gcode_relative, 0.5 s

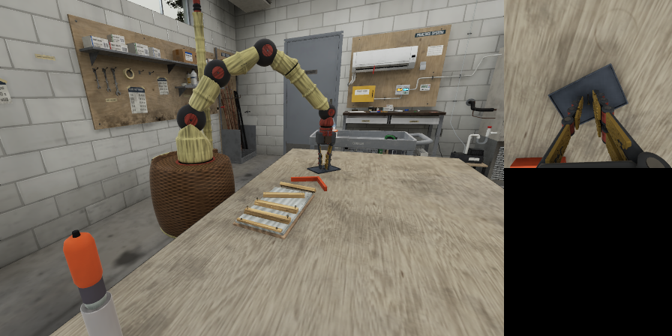R 562 394 785, 0 0 -100, 92 40 0, 21. Base. Camera 712 -817 1141, -41 86 -29, 91 42 -3

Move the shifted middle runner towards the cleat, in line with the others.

G91 G1 X0.7 Y0.1 Z27.5 A0.0 B0.0 C0.0 S29.7
